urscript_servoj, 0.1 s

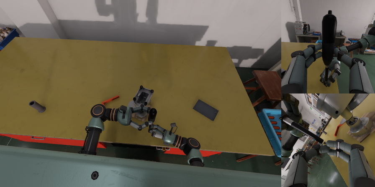R joints -20 0 83 97 -71 23, 338 -18 109, 34 94 -4, 58 -24 -78, 0, tips 0 -5 128, 12 4 130, -12 4 130. L joints -14 -4 104 86 -91 0, 340 -15 254, 0 -100 0, -100 0 0, 26, tips 0 21 144, 12 -22 146, -12 -22 146. Torso joints 811. Base. Camera 122 6 799, 54 5 -84, 10 -100 0
servoj([-0.3477, -0.0014, 1.4474, 1.6943, -1.2448, 0.4049]) # right
rq_move(255) # right
set_thumb([0.000, -0.005, 0.128]) # right
set_index([0.012, 0.004, 0.130]) # right
set_middle([-0.012, 0.004, 0.130]) # right
servoj([-0.2385, -0.0690, 1.8161, 1.5026, -1.5897, 0.0060]) # left
rq_move(202) # left
set_thumb([0.000, 0.021, 0.144]) # left
set_index([0.012, -0.022, 0.146]) # left
set_middle([-0.012, -0.022, 0.146]) # left
set_torso([0.811])
set_base([0.000, 0.000, 0.0000])

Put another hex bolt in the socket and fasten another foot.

servoj([-0.4625, -0.0550, 1.5364, 1.7469, -1.0744, 0.1480]) # right
set_thumb([0.000, -0.004, 0.127]) # right
set_index([0.012, 0.003, 0.129]) # right
set_middle([-0.012, 0.003, 0.129]) # right
servoj([-0.2400, -0.0687, 1.8189, 1.5035, -1.5901, 0.0066]) # left
rq_move(232) # left
set_thumb([0.000, 0.000, 0.135]) # left
set_index([0.012, -0.005, 0.141]) # left
set_middle([-0.012, -0.003, 0.140]) # left
set_base([0.000, 0.000, 0.0001])
